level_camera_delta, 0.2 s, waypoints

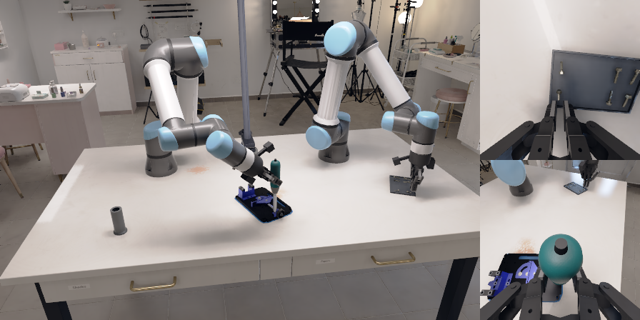R 99 613 1107, 63 66 40, 53 1 -85, 35. L 677 743 1267, 0 100 0, 23 0 97, 10. Camera 785, -1 44 90, 100 3 0

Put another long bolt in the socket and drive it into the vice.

R499501500500500500490 L500500500500500500500
